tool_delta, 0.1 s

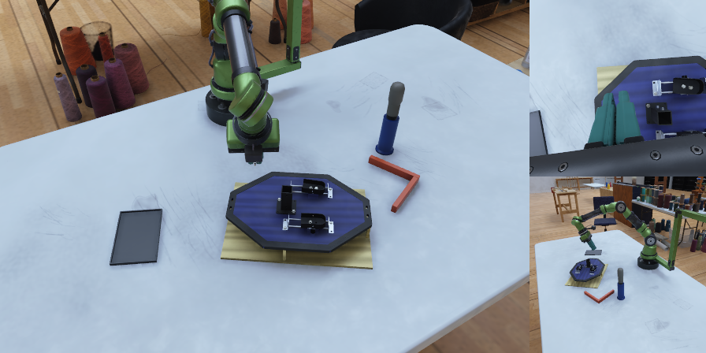R -26 601 708, 0 89 46, 100 -1 2, 6. Camera 768, -1 68 73, 100 1 0

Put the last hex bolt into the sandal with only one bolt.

R506506489510484478494
